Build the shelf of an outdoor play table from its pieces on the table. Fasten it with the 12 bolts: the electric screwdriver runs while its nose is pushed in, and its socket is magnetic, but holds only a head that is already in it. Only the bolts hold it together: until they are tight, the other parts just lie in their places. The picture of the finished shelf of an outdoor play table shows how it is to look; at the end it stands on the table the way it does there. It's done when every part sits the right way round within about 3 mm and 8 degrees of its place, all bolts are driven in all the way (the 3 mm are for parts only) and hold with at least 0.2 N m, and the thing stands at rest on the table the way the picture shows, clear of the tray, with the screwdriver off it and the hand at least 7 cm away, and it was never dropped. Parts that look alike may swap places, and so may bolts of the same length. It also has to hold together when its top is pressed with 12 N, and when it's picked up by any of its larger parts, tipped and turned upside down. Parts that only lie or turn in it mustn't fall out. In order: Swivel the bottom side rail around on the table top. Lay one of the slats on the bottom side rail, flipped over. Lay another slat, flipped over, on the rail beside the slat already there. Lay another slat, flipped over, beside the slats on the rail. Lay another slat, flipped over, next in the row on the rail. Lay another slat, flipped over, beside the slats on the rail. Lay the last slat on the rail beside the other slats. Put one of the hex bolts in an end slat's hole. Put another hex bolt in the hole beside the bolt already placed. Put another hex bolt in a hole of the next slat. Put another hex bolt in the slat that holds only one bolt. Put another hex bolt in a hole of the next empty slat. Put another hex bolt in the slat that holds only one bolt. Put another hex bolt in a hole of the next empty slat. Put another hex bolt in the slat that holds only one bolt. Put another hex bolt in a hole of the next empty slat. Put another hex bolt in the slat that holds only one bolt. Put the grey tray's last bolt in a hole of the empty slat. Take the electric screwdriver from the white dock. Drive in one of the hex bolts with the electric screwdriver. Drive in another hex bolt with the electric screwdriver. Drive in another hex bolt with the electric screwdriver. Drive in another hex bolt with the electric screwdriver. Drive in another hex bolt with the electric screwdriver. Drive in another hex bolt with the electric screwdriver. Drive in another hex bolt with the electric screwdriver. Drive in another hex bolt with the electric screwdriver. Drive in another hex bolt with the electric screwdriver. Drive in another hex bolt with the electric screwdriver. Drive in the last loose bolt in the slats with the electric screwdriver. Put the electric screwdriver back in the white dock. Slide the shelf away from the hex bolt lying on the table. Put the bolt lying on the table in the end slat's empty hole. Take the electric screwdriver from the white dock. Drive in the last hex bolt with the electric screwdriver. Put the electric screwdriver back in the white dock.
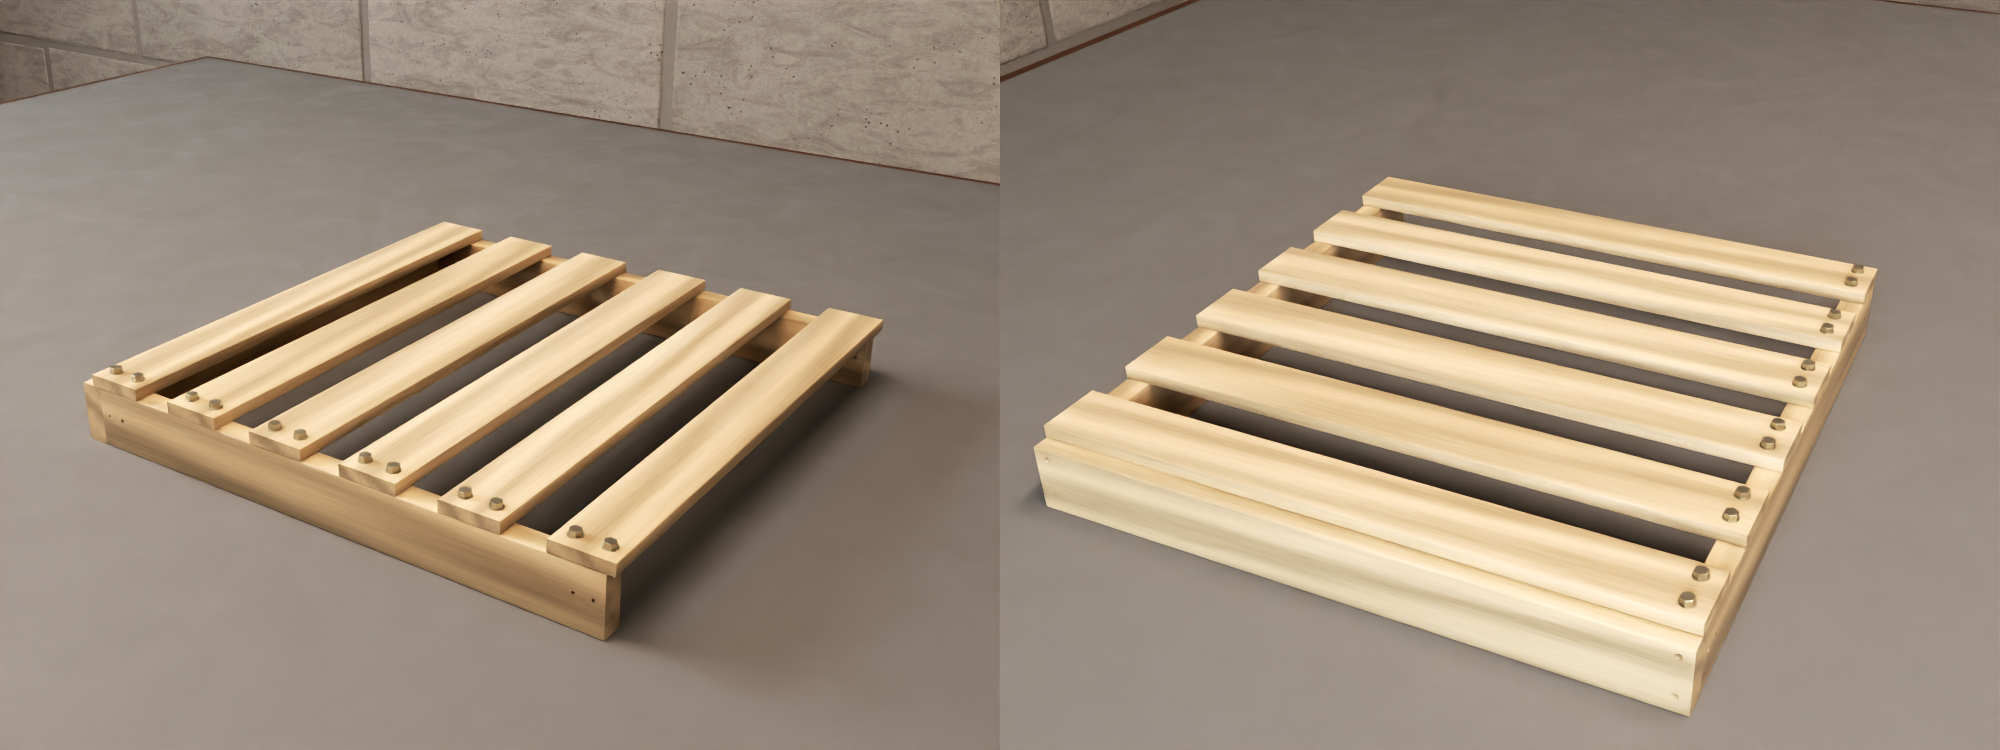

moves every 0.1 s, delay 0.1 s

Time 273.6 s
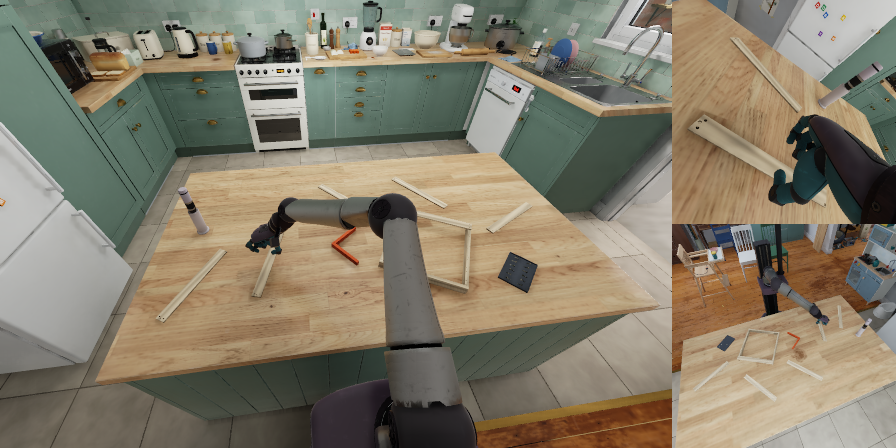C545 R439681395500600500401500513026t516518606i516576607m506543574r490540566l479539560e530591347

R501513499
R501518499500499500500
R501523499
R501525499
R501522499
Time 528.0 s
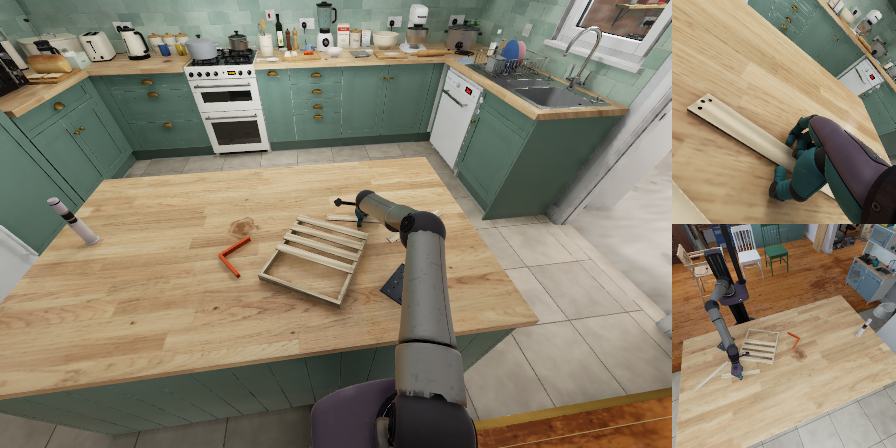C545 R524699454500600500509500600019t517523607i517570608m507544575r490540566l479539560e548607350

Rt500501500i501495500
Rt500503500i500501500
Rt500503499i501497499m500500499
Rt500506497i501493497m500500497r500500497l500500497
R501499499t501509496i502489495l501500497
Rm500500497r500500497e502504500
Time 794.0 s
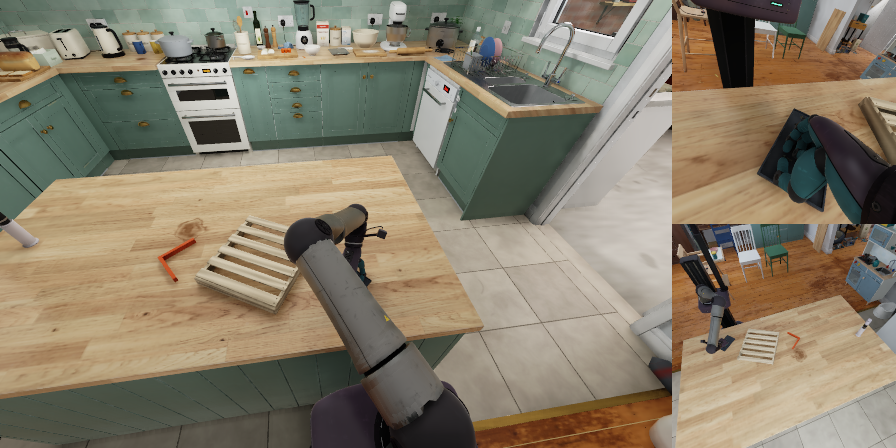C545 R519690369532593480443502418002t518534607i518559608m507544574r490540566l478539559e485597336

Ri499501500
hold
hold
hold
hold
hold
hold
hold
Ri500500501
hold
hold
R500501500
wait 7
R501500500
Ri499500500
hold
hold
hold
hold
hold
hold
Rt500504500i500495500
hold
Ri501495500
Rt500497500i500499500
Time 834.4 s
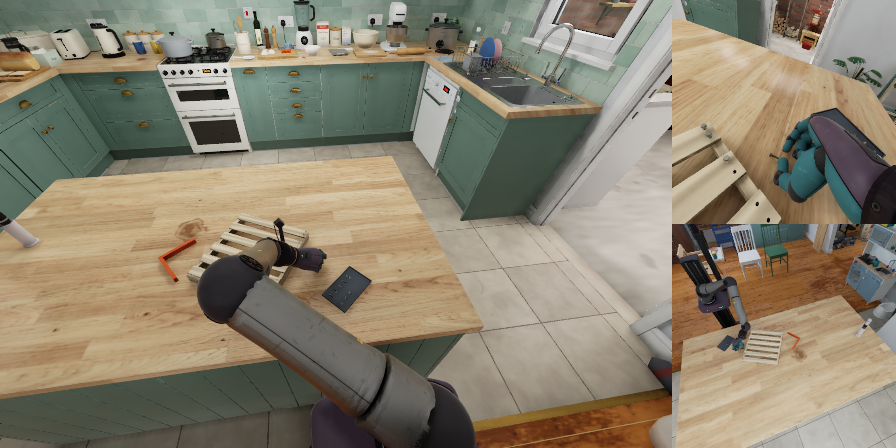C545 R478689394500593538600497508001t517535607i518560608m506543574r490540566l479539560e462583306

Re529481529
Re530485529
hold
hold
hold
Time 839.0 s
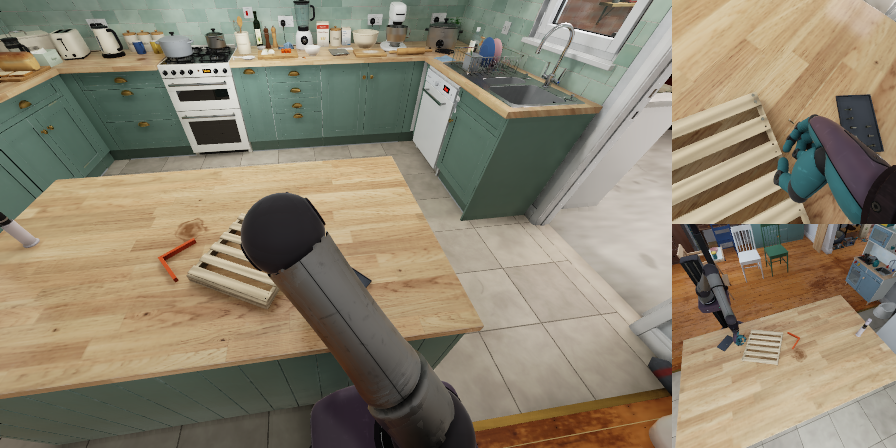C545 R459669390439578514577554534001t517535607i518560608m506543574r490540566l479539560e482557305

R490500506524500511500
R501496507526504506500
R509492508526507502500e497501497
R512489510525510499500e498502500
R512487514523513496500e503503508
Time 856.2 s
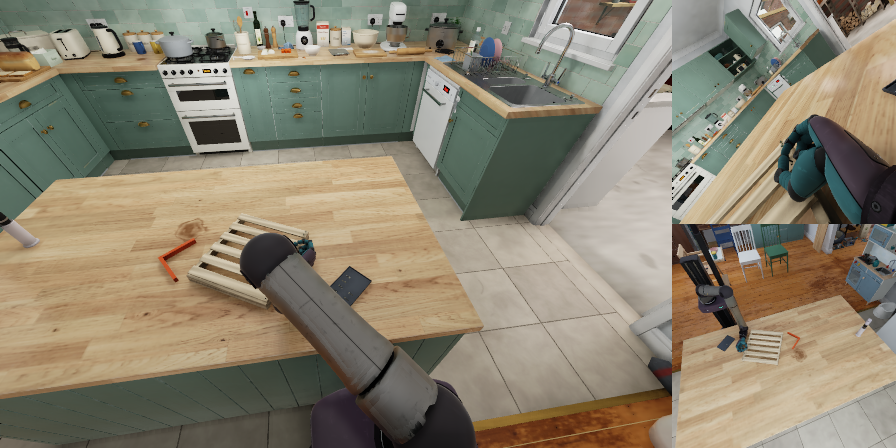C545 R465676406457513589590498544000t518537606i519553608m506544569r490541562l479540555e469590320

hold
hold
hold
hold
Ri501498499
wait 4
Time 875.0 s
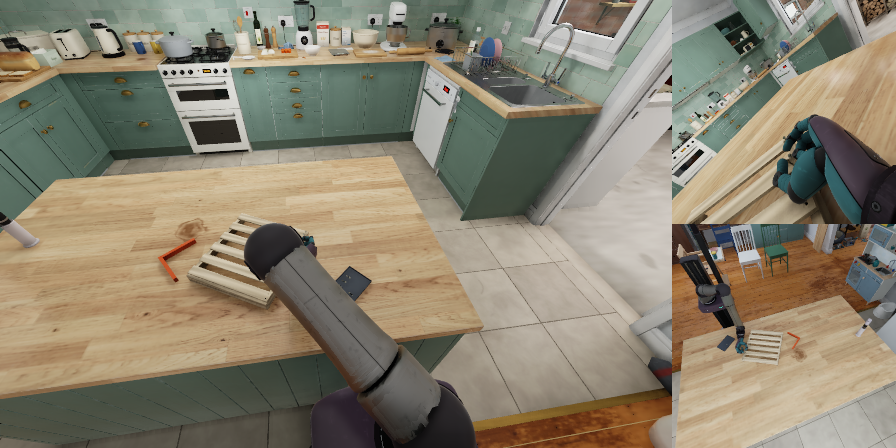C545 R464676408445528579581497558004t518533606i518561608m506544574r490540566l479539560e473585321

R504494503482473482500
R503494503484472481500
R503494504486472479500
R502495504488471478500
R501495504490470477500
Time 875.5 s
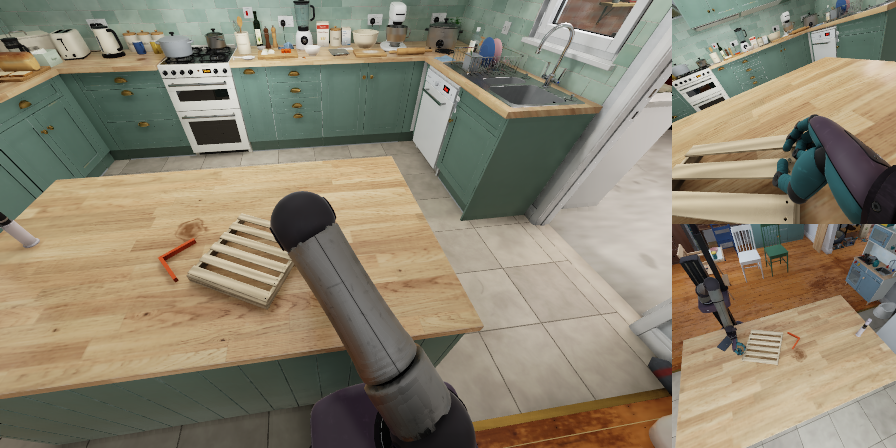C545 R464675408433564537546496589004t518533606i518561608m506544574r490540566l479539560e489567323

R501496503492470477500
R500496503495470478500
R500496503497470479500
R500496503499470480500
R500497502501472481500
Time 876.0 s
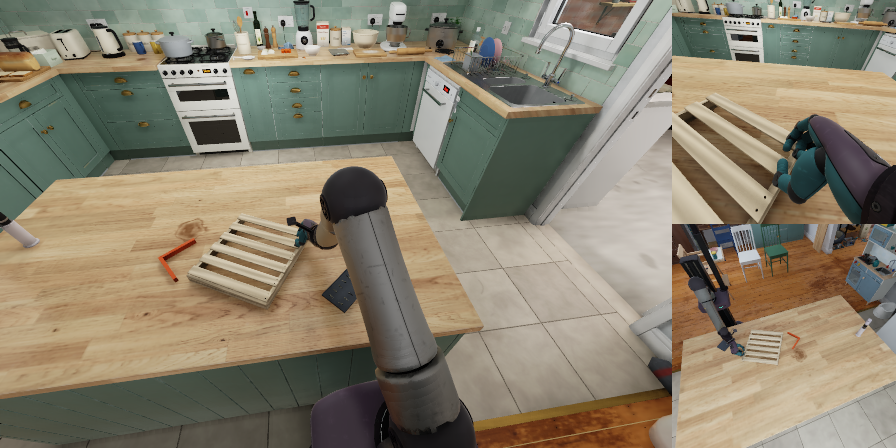C545 R464676408448585506505497600004t518533606i518561608m506544574r490540566l479539560e505562328

R500498501502476485500
R499498501503480488500
R500496502504483491500
R500495502504482491500
R499496501505477490500
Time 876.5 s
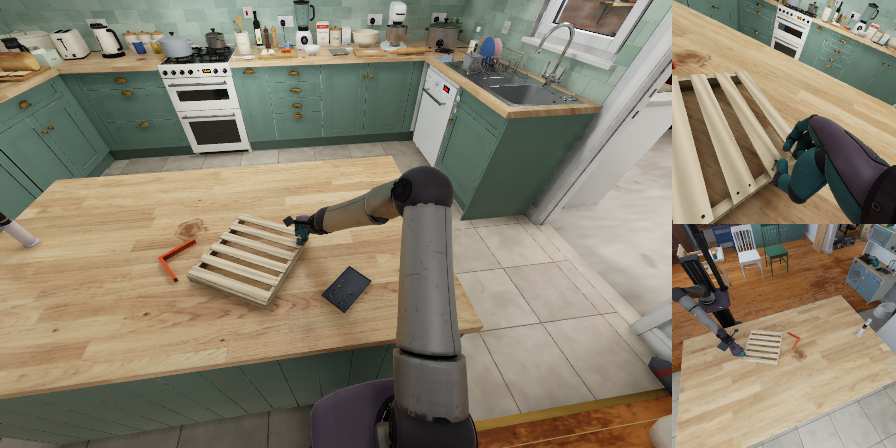C545 R468677405469595494471496596004t518533606i518561608m506544574r490540566l479539560e539571334

R498497500506471488500
R498498499508467488500
R498499499509465489500
R499500499509464491500
R499501499509465493500
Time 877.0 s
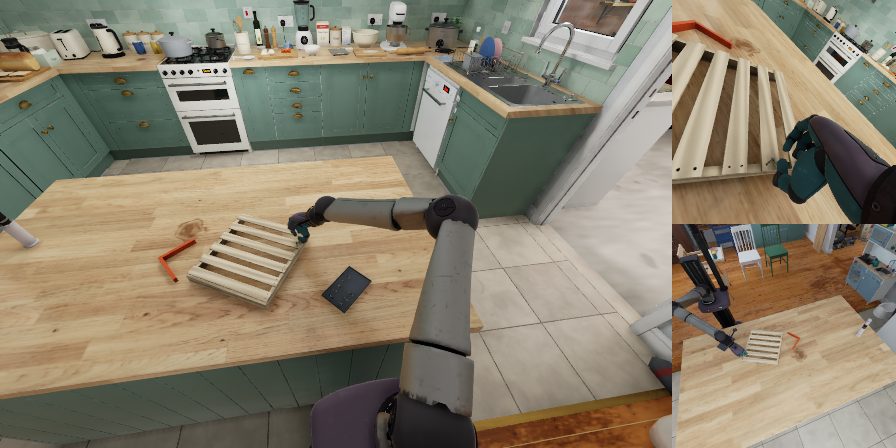C545 R468677405491599495427497568004t518533606i518561608m506544574r490540566l479539560e561595341

R500502499508467495500e510546507
R500503499506472497500
R501503500503480498500
R501502500502487499500
hold
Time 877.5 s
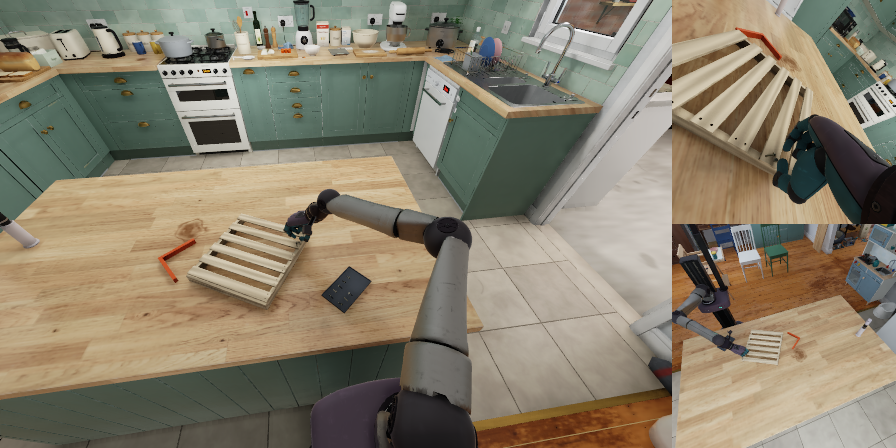C545 R469679405497600501407497535004t518533606i518561608m506544574r490540566l479539560e564610343

hold
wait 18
Rt500498500i500502500
R500498499
R500496499500503500500
R500495499500507500500
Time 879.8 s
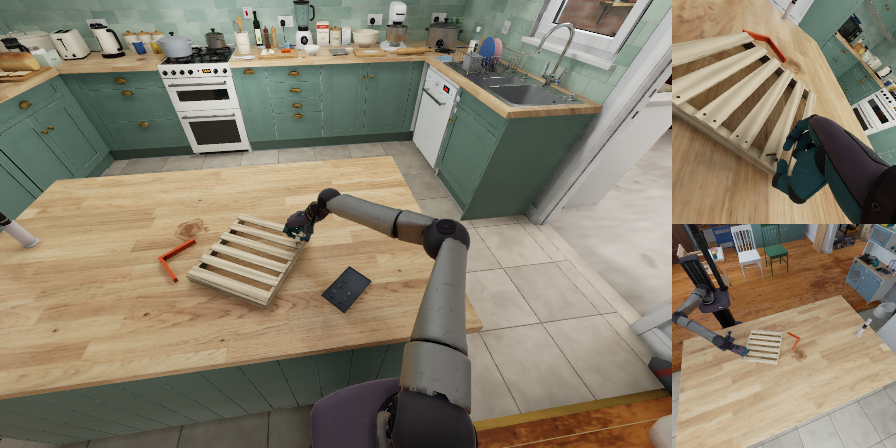C545 R469679406497600501406497534006t518532606i518563608m506544574r490540566l479539560e564611343

R501495499500511500500
R502497499500515501500
R502499499500516501500
R502502498500515500500
R501503499500511500500
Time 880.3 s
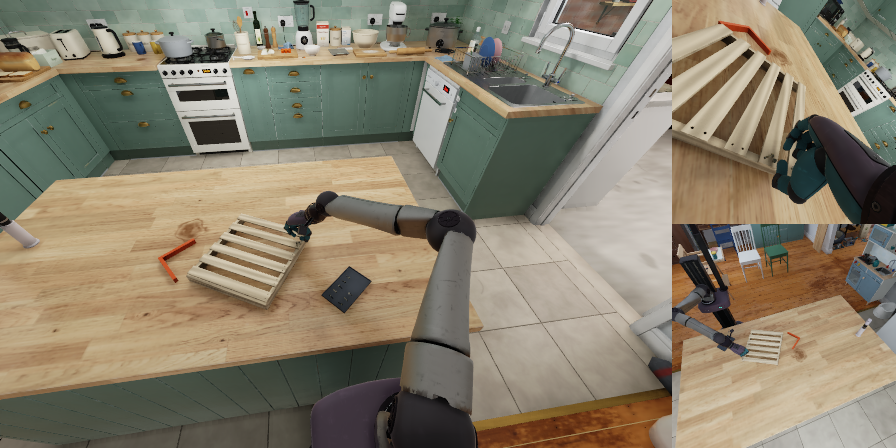C545 R469678405497600501415497553007t518531606i518563608m506544574r490540566l479539560e563600342

R501503499500507500500
hold
hold
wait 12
R500500498
R499501497e499502501
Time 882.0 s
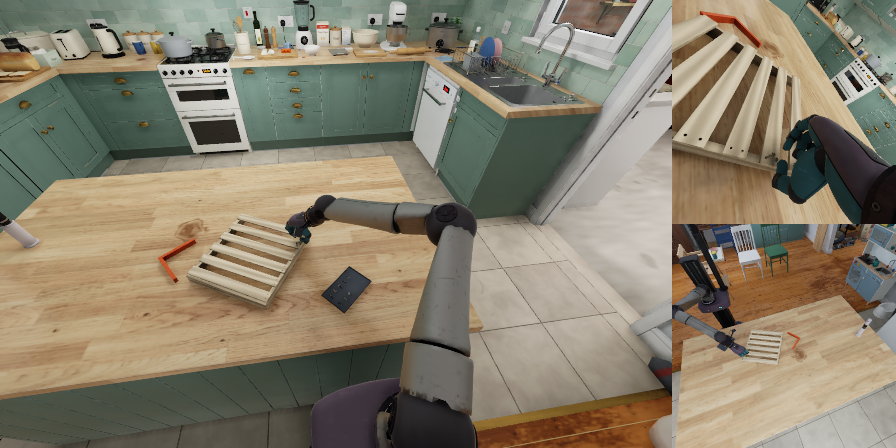C545 R469679405497600502419497558007t518531606i518563608m506544574r490540566l479539560e562597341

R498503496
R497506494
R497508493
R498509494
R499508496
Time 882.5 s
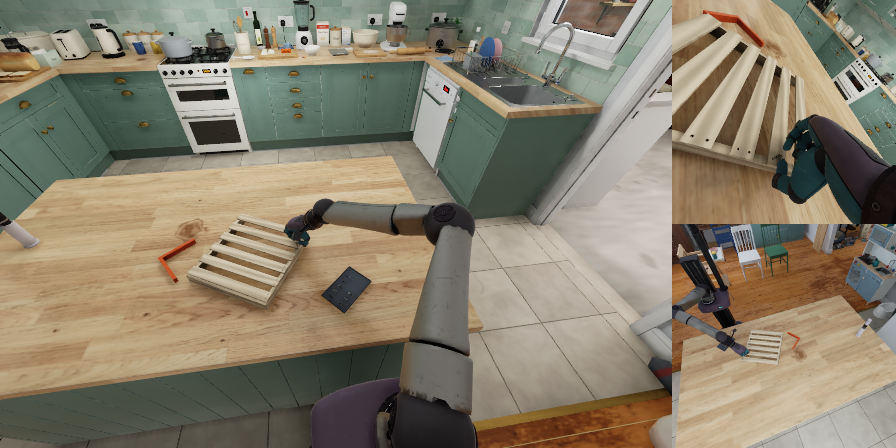C545 R468682403497600502419497558007t518531606i518563608m506544574r490540566l479539560e561598342

R499506497
R499504498501500500500
R500502499
R500501499
hold
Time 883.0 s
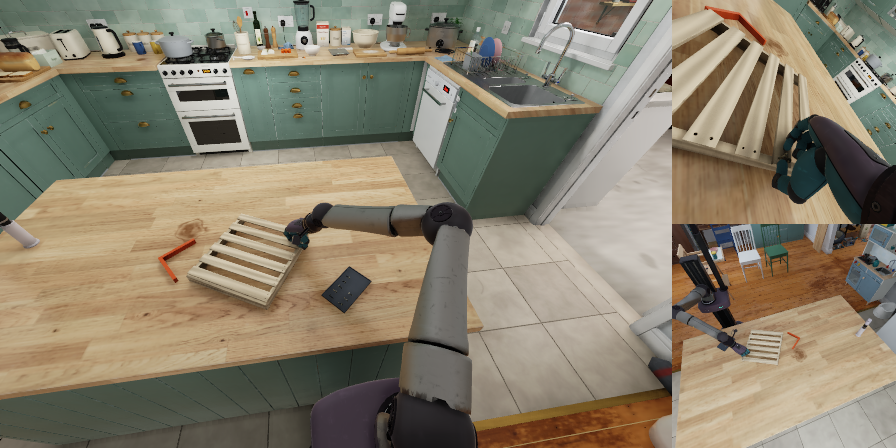C545 R467684403497600502419496558007t518531606i518563608m506544574r490540566l479539560e560598342

hold
Ri499500500
hold
hold
hold
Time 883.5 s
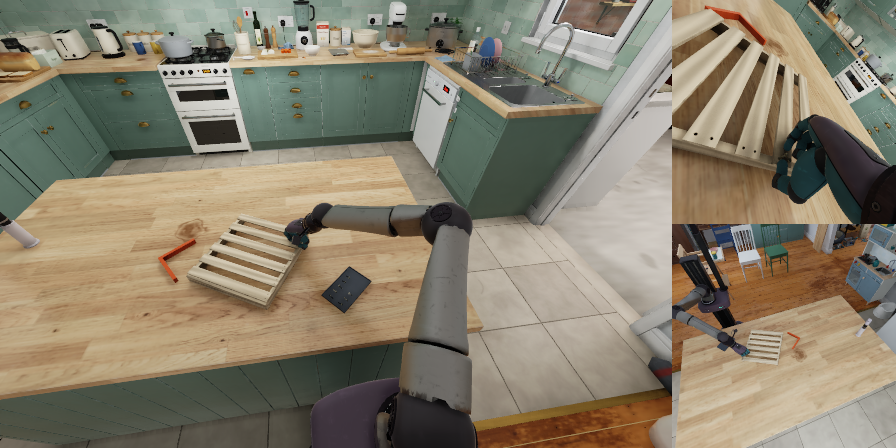C545 R467684403497600502419496558007t518531606i518563608m506544574r490540566l479539560e560598342

R501500500
R501501500
hold
hold
hold
hold
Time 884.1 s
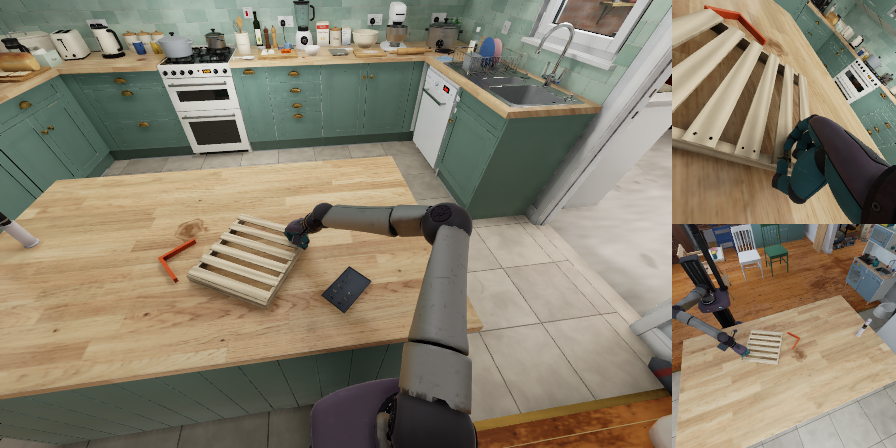C545 R467684403497600502419496558006t518532606i518563608m506544574r490540566l479539560e560598342

Rt500499501
hold
Rt500504501i501495501
hold
Rt500504500i501495500
Rt500502500i500495500
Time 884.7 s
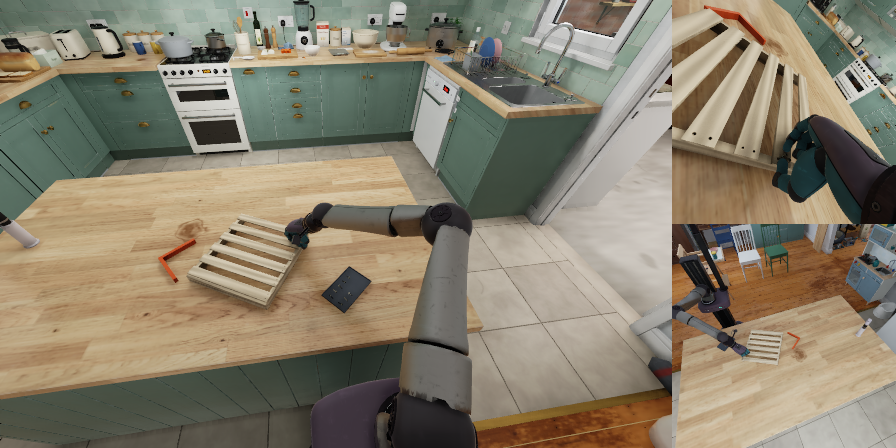C545 R467684403497600502419496558001t518535607i519558608m506544574r490540566l479539560e560598342

Ri500495500
Rt500501500i500495500
Rt500498500i500499500
Rt500501499i500498499m500500498r500500498l500500498
Rt500502499i500498499m500500497r500500497
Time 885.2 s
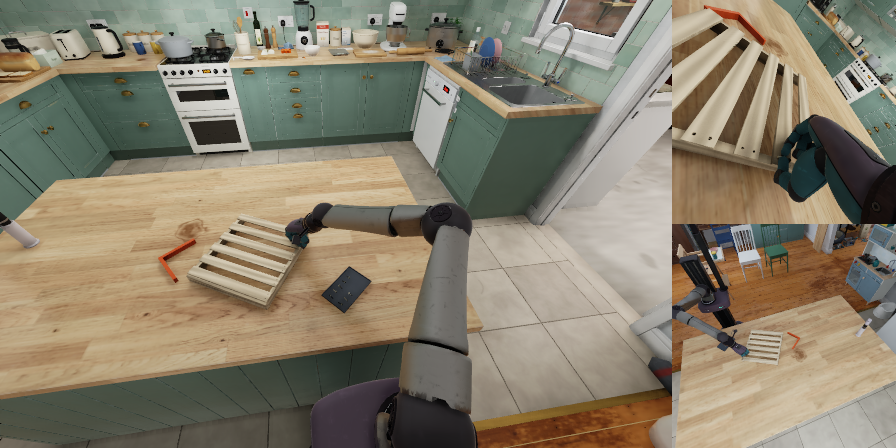C545 R467684403497600502419496558000t518536606i519553608m507544575r490540566l479539560e560598342

Rm500500497r500500497l501500497
R501499499m500500497r500500497
R501497499m500500497l501501498e501502500
R501495499t500502500m500500497r500501498l500501498
R500492499i500498500m500500497
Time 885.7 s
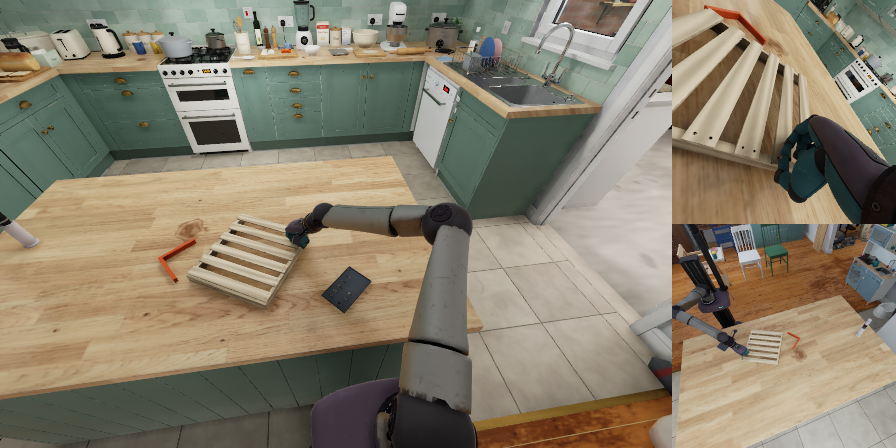C545 R468684403497600502419496558000t518537605i519552607m507544570r490540562l479539556e560598342

R500490499r500501498
R500491499t500502499
Rt500503499i500498499
hold
hold
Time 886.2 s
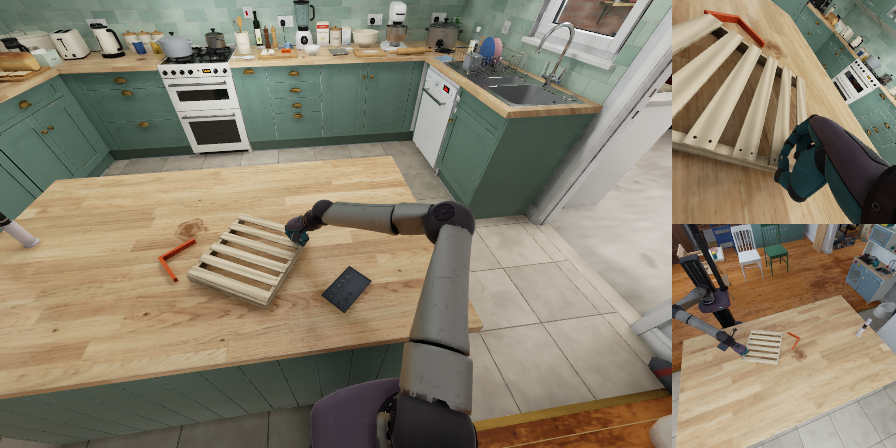C545 R467681403497600502419496558000t517538606i519550607m507544567r490541560l479540555e561596342

Rt500502499
hold
hold
Rt500499500i499503500m500500502r500500502l500500501
Rt500495501i499509501m500500505r500500503l500499503
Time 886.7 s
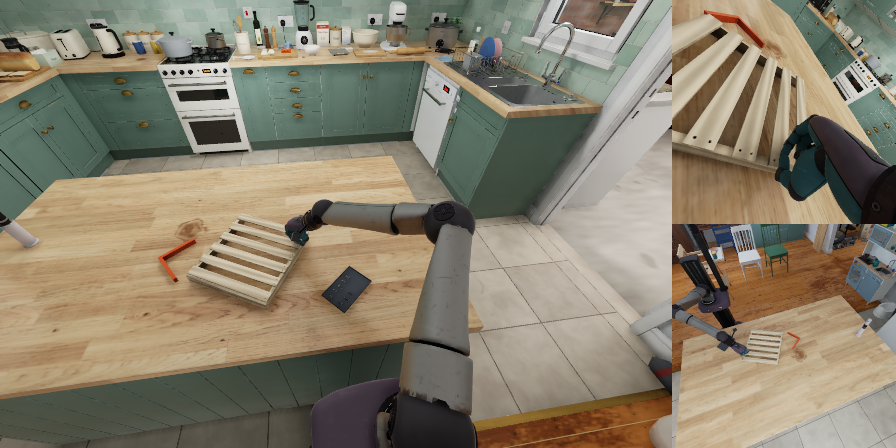C545 R467681403497600502419496558000t517539606i519550607m507544567r490541560l479540555e561596341

Rt500492502i498512501m500500506r500500504l500499504
Rt500493501m500500505l500499504
Rt500496500r500500502l500500502
Rr500500502l500500501
hold
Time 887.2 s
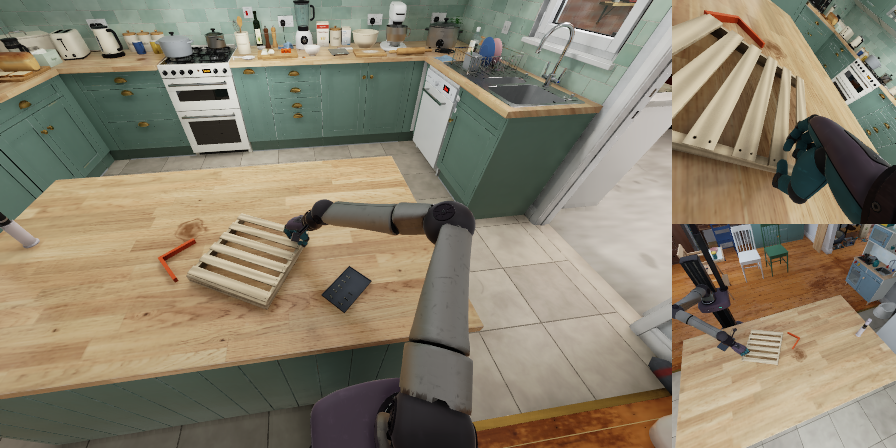C545 R467681403497600502419496558006t517531607i518562608m507544574r490541565l479539559e561596342

Rr500499502
Rr500499501
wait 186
Re492489499
Re484478498
Re478471496
Re477472496
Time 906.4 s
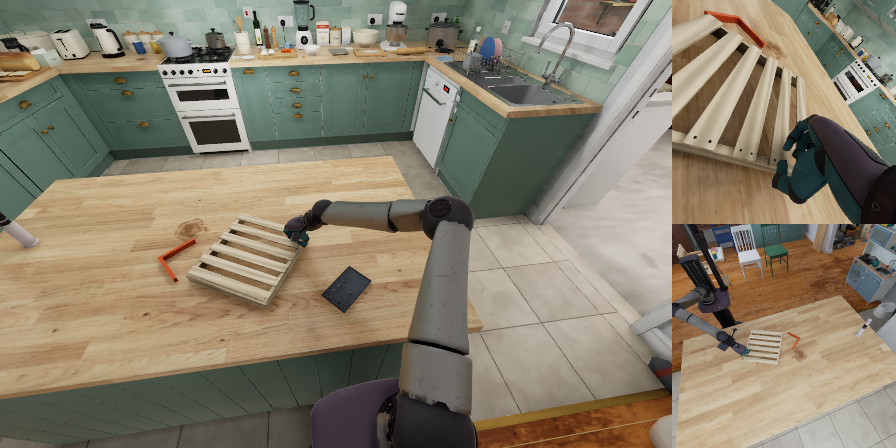C545 R467681403497600502419496558007t517531606i518562608m507544574r490540566l479539559e556590341

Re478476495
Re479479495
Re480482495
Re480484496
Re481486496
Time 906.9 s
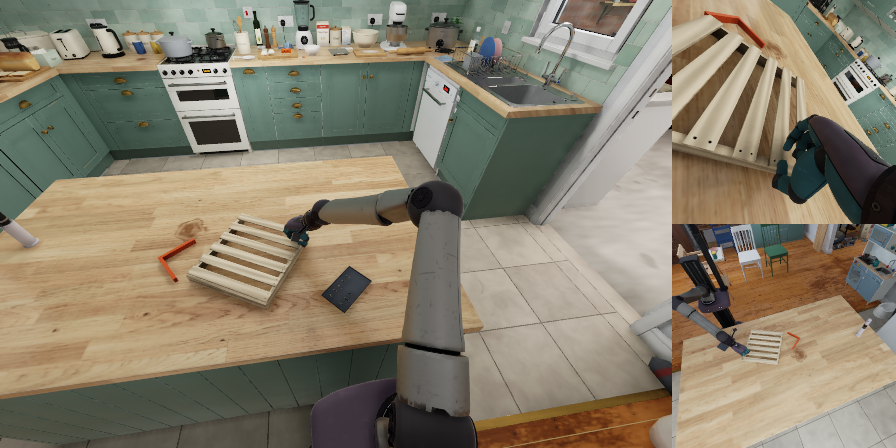C545 R464679407497600502419496559007t517531606i518562608m507544574r490540566l479539559e543578342

Re482488496
Re482489496
Re483490496
Re483491496
Re483492495
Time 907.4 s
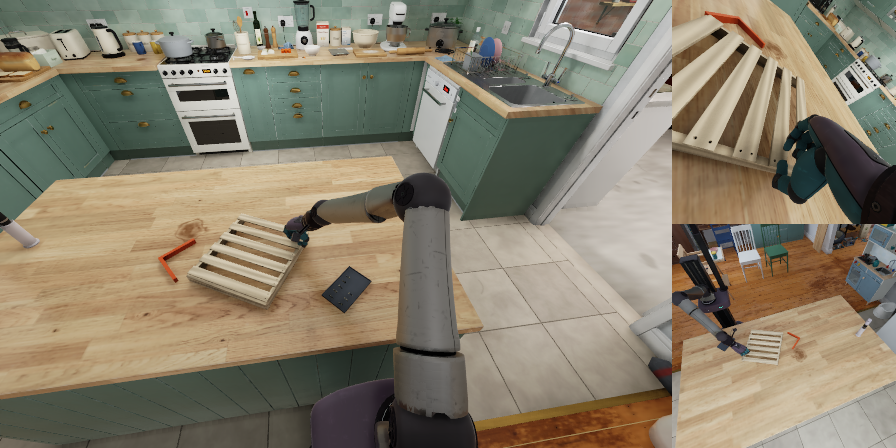C545 R464679407497600502419496558007t517531606i518562608m507544574r490540566l479539559e536573340

hold
hold
hold
hold
hold
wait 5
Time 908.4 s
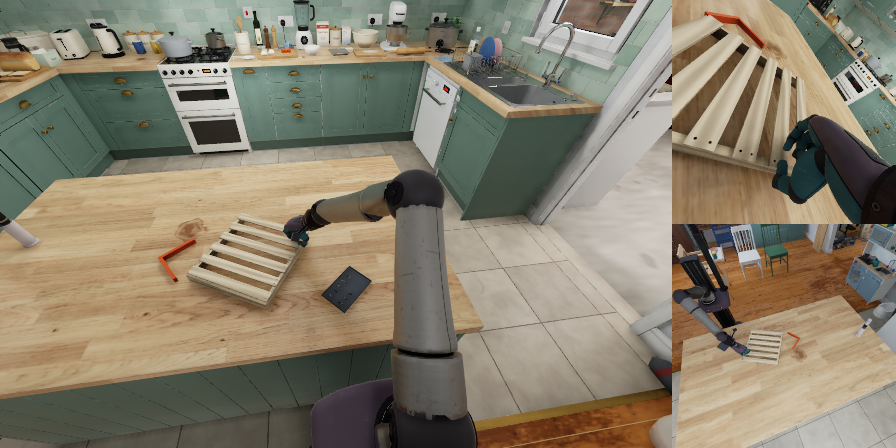C545 R464678407497600502419496558007t517531606i518562608m507544574r490540566l479539559e533571339

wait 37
R502498499500501500500
R504497497500503500500
R508497492500507500500
R514498485500513500500
R523499477500521500500t500503499i500498499
R531501469500529500500t501510496i502491496m500500498r500500498l500500498
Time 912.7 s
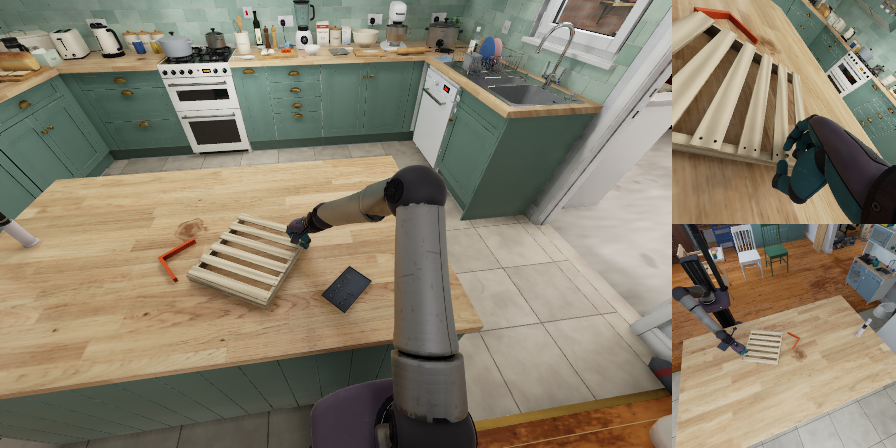C545 R468678402497600503428496570006t517532606i518562608m507544574r490540566l479539559e531565335

R538502464500535500500t502517492i503485492m500500497r500500497
R541503461500538499500t503519489i504483490m500500497r500500497l501500497
R543503460500539499500t502512494i502490495m500500497r500500497l501501497
R543504460500540499500t499493504i498506505m499500502r500500502l500500502
R543504460500540499500i499506504r500500502l500500502
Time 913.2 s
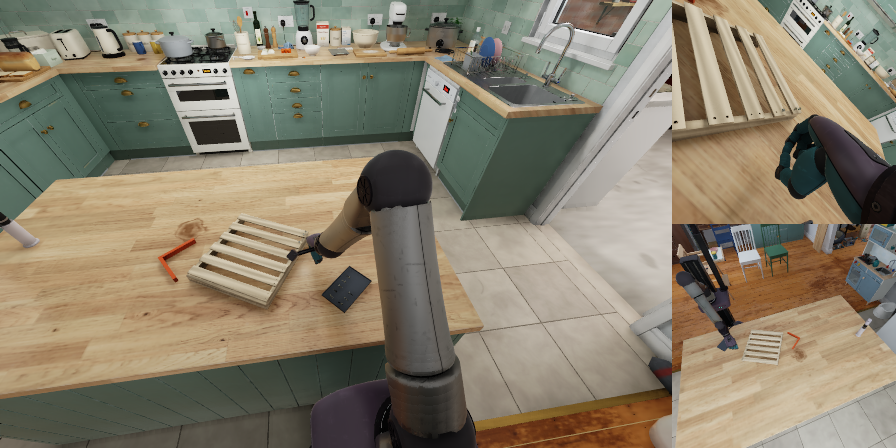C545 R485680386499600503477496597000t518542604i519553605m506544571r490540563l479539556e514551320

R542505460500540499500m500500502e458491471
R542506461500539499500m500500502r500500502l500500502
R542507461500539499500
R540508462500537499500r500500501l500500501
R537507464499535499500
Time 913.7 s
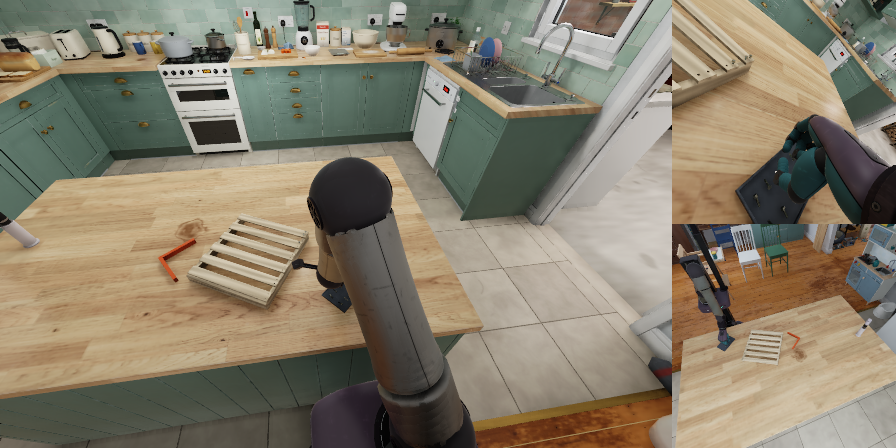C545 R503682369501600504536496593002t517535607i519559608m506543574r490540566l479539560e500549310

R532507469499529499500
R525507476499523500500
R517506483500516500500
R510505490500510500500
R505503494
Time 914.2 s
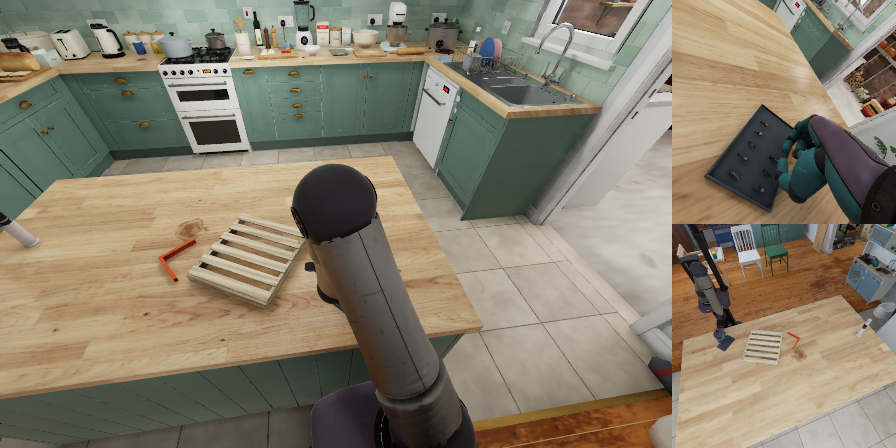C545 R513685359502600503565496576002t517534607i519559608m506543574r490540566l479539560e497550310

hold
hold
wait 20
R500500500
R498501502500499500500
R496502504500498500500
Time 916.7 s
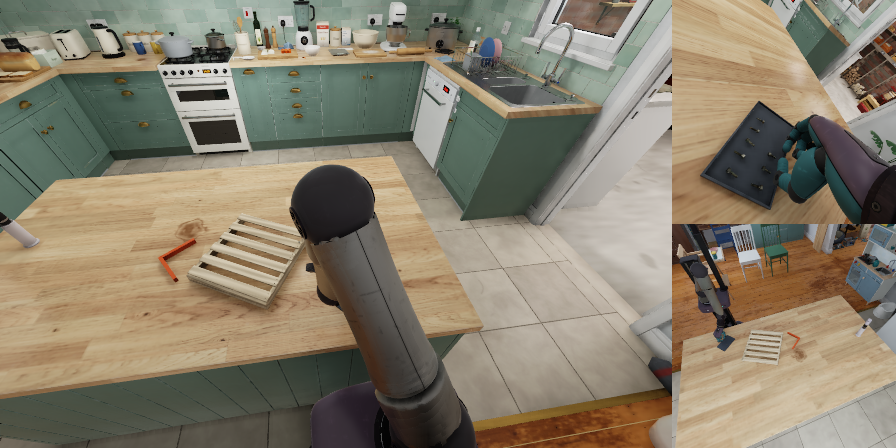C545 R513686359502600503565496576002t517534607i519559608m506543574r490540566l479539560e497550310

R494504505500497500500
R494505505500497500500
R495505505
R497505503
R500504501500502500500
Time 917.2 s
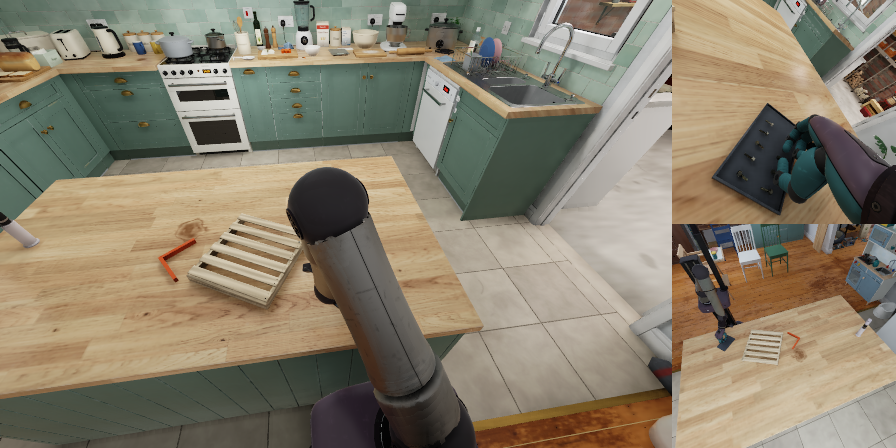C545 R510688361502600503563496578002t517534607i519559608m506543574r490540566l479539560e495553312

R501503501500506500500
R502502501500511500500
R503501502500516500500
R504500501500520500500
R504499502500522500500
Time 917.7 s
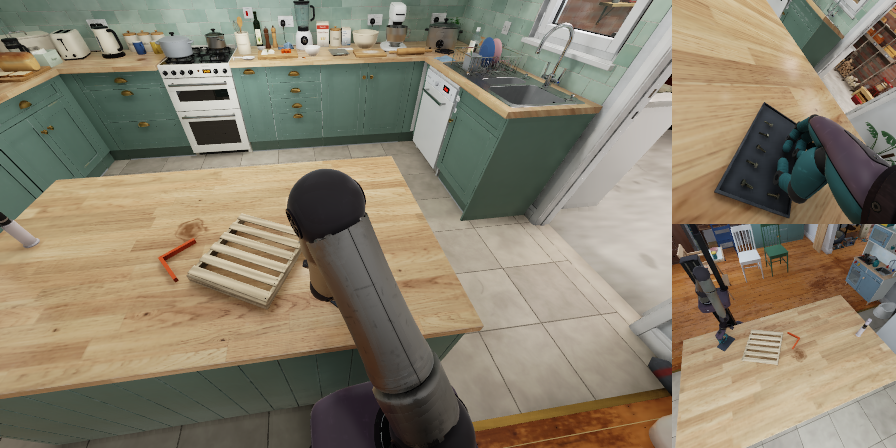C545 R511689362503600503574496568002t517534607i519559608m506543574r490540566l479539560e495554314

R504500501500522500500
R504500501500521500500
R504499500500520500500e503505508
R503499500500516501500
R502498499500511501500
